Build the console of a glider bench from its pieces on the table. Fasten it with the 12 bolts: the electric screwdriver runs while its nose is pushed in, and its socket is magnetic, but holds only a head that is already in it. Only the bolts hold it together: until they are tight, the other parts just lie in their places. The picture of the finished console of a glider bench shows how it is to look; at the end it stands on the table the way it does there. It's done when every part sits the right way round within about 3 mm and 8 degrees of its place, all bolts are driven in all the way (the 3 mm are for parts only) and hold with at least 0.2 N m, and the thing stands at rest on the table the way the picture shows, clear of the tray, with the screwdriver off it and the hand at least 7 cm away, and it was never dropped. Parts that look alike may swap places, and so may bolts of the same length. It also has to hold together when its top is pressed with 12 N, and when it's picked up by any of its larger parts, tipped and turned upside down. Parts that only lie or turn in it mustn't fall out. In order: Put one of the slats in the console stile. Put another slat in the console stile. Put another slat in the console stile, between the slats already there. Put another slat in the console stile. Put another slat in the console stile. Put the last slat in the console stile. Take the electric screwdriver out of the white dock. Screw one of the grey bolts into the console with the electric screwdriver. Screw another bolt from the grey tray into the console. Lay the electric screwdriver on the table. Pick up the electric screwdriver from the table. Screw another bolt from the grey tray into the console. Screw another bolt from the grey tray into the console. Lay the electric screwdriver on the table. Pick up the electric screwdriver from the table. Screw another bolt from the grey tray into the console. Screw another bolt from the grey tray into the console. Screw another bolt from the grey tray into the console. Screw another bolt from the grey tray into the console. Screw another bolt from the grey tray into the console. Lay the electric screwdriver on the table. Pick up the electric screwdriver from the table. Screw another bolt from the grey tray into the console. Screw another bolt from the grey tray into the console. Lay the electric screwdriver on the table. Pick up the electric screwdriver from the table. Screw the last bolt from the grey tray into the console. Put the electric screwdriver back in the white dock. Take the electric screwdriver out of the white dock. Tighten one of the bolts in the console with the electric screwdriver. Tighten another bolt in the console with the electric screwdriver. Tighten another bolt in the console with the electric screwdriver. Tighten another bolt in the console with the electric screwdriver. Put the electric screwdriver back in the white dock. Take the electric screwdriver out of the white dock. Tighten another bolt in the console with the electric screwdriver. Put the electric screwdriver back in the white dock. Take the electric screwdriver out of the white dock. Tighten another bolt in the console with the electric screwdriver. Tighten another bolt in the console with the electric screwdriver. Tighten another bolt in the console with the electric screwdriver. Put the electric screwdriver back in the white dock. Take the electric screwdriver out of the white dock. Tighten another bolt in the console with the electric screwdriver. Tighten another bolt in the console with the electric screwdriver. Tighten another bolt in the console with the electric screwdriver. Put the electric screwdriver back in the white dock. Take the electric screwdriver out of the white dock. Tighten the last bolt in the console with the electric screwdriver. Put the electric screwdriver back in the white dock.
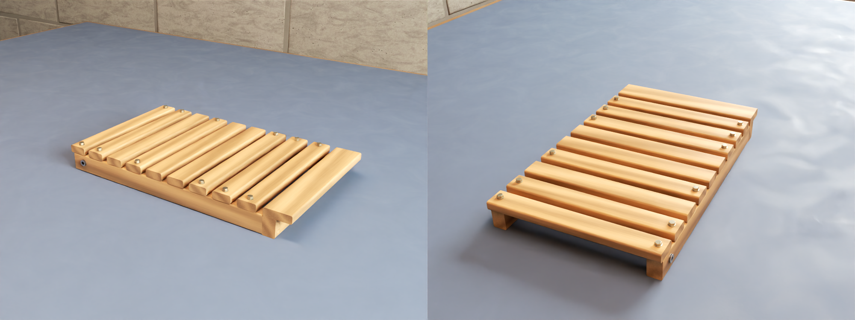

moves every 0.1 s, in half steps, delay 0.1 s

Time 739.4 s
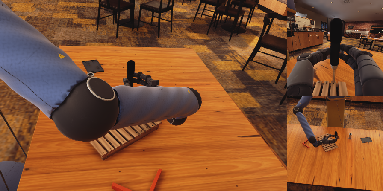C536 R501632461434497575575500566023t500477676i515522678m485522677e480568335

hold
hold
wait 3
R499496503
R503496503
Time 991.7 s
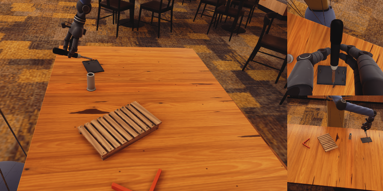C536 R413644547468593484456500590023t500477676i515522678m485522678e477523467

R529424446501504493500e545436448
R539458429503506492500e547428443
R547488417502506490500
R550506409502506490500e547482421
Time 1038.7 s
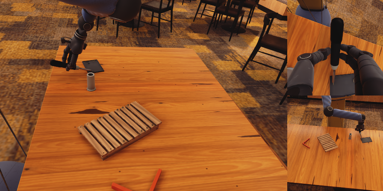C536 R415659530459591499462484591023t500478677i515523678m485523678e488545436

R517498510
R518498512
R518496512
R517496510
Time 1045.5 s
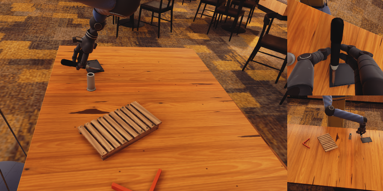C536 R426660536458591498462484591023t500478677i515523678m485523677e487543440

R482492493504502500500
R472490486509504505500
R473490483511506506500
R479490487513506505500
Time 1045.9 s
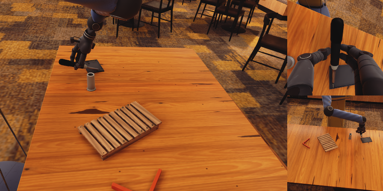C536 R423659535457590502463481591023t500478677i515523678m485523678e489544435

R488492492509504505500
R495494498504502505500
hold
hold
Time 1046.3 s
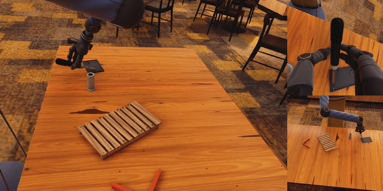C536 R420658533454588509467473591023t500478677i515523678m485523678e491548427

R496496502
hold
hold
hold
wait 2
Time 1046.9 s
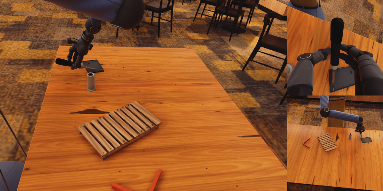C536 R420658533454588509467473591023t500478677i515523678m485523678e491548427

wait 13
R505496502e502490506
R517494504501496497500
R523496508501494497500
R521504508
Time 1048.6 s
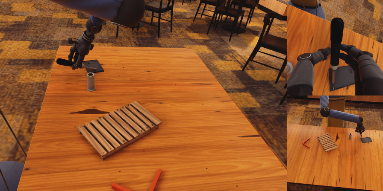C536 R423658534454589509465473590023t500478677i515523678m485523678e491545428

R515506509
R506502504
hold
hold
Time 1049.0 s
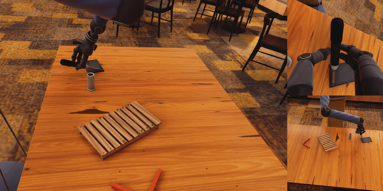C536 R426660535454589508465473590023t500478677i515523678m485523678e491546429

hold
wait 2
R501496502
R503498503
R503500501
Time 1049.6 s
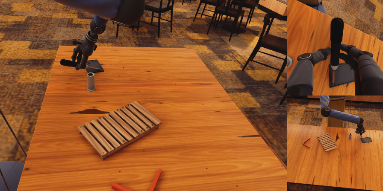C536 R426660535454589508465473590023t500478677i515523678m485523678e491546429

R501502502
hold
R499498503
hold
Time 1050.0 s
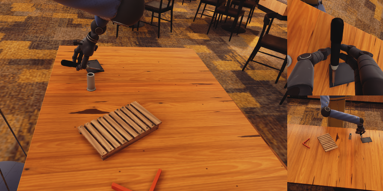C536 R427660535454589508465473590023t500478677i515523678m485523678e490546430

hold
R501496502
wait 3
R497496499
R492494497
R483492492503502501500
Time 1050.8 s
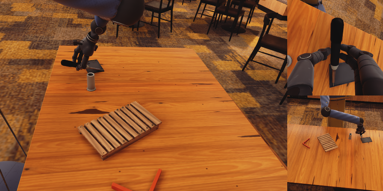C536 R426660535454589508465473590023t500478677i515523678m485523678e490546430

R473490488509504505500
R471490484511504506500
R477490488512506508500
R488492492509506505500
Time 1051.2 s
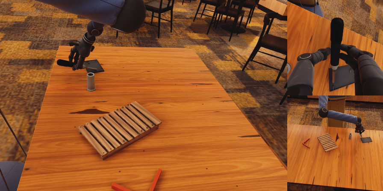C536 R421659532451586516469465589023t500478677i515523678m485523678e492550420

R495496498505502502500
hold
hold
hold
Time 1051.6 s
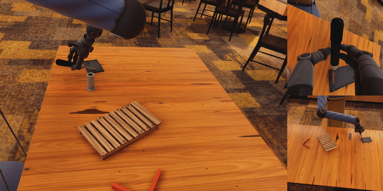C536 R421659532451585519470463588023t500478677i515523678m485523678e492551417

R497496499
hold
hold
hold
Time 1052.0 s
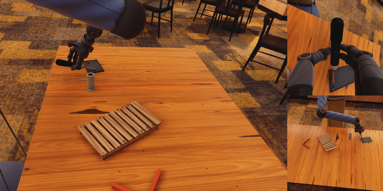C536 R421659532451585519470463588023t500478677i515523678m485523678e492551417

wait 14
R498496501
R508494503
R518494507500498500500
R522498510
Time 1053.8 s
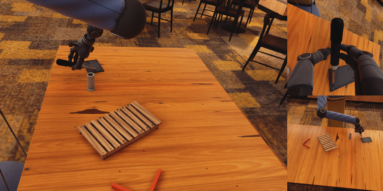C536 R422658533451585519470463588023t500478677i515523678m485523678e492551417

R520506511
R509504507e499496509
hold
hold
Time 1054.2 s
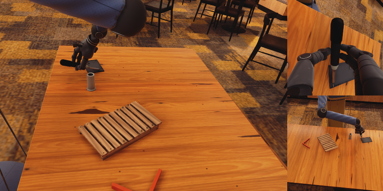C536 R426660534450585518469463588023t500478677i515523678m485523678e492550419

hold
R500498500
hold
hold
R501496502
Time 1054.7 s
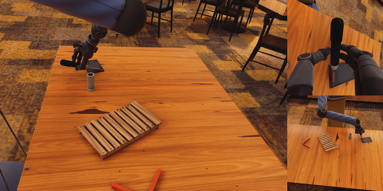C536 R426660534450585518469463588023t500478677i515523678m485523678e492550419

R502498504
R502500504
R501502502
hold
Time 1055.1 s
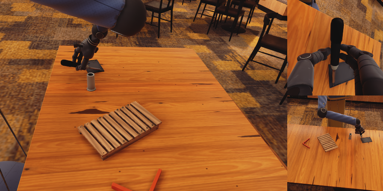C536 R427660535450585518469463588023t500478677i515523678m485523678e492550419

R498496501
R499496503
hold
hold
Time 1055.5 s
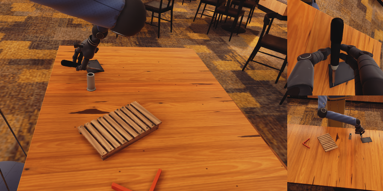C536 R427661535450585518469463588023t500478677i515523678m485523678e492550420

R501496502
hold
hold
hold
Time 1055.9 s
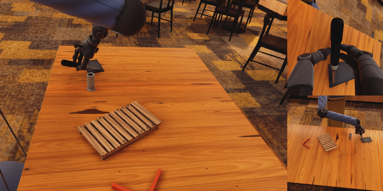C536 R427660535450585518469463588023t500478677i515523678m485523678e492550420

hold
hold
hold
R497496497
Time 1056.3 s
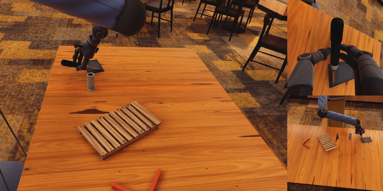C536 R427660535450585518469463588023t500478677i515523678m485523678e492550420

R491494495
R480492489503502503500
R471490484509504505500
R473490483511506506500
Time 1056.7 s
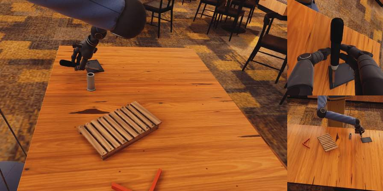C536 R424660533449584521471461587023t500478677i515523678m485523678e492551417

R480490489512506508500
R490492496509504505500
R496496500
hold
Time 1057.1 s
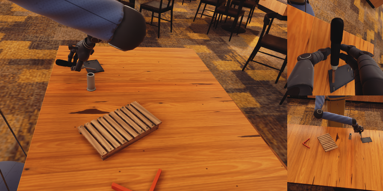C536 R421659532447580528476454585023t500478677i515523678m485523678e492556408

hold
hold
hold
hold
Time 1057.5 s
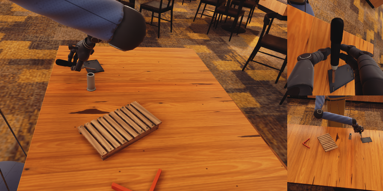C536 R421659532447580528476454585023t500478677i515523678m485523678e492556408

hold
hold
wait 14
R502496504
R510494513500504500500
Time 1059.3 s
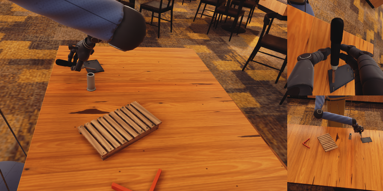C536 R421659532447580528476454585023t500478677i515523678m485523678e492556408

R514496518500506500500e502498504
R515504515
R513506510502502499500
R506502504
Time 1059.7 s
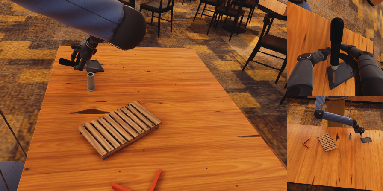C536 R425660535448580530478454586023t500478677i515523678m485523678e492556409

hold
hold
R498496501
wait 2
R502496504
R504496505
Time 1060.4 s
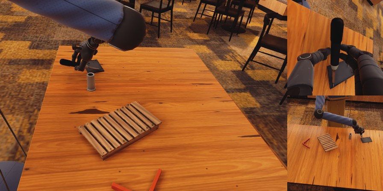C536 R425660535448580530478453586023t500478677i515523678m485523678e492556409

R503500503
R500502500
R500500500
hold
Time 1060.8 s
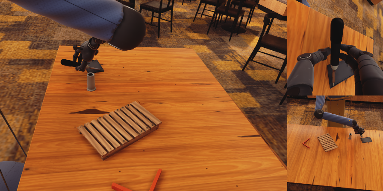C536 R426661536448580530478453586023t500478677i515523678m485523678e492556409

hold
hold
hold
hold
hold
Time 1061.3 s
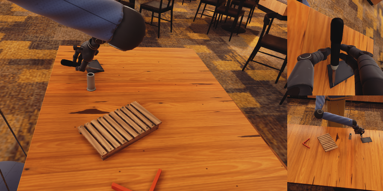C536 R426661536448580530478453586023t500478677i515523678m485523678e492556409

hold
R498496501
R493494499
R484494494501500502500
R475492487506504504500
R472492486511506506500e497518453
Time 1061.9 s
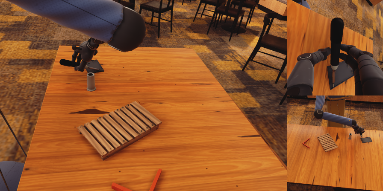C536 R424660535447579533480451585023t500478677i515523678m485523678e492558406

R477492486513506505500
R485492491510504504500
R491494495506502504500
hold
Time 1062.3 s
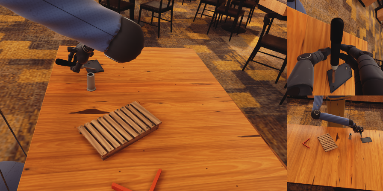C536 R420659533446574540484445582023t500478677i515523678m485523678e491561398

hold
hold
hold
hold
hold
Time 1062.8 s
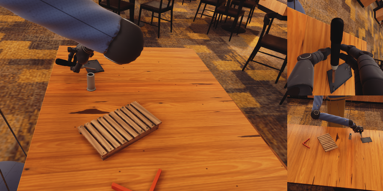C536 R420659533446574540485445582023t500478677i515523678m485523678e491561398

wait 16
R506494504
R517494508500498500500
R522498510
R520506511
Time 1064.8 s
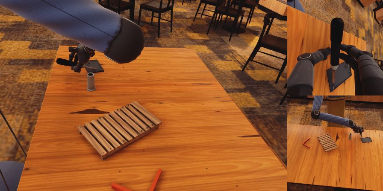C536 R423658534445574539484444582023t500478677i515523678m485523678e492560399

R512506508
hold
hold
hold
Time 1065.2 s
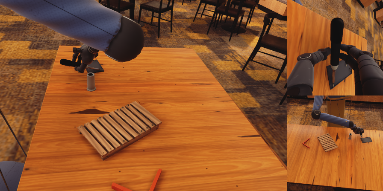C536 R425660535445574539484445582023t500478677i515523678m485523678e491560400

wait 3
R501496502
R503496503
R503500501
R501502502
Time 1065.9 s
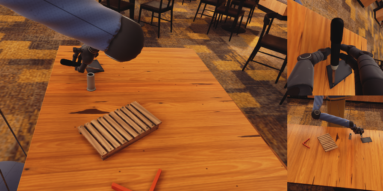C536 R426660535445574539484444582023t500478677i515523678m485523678e491560400

hold
R501498502
hold
hold
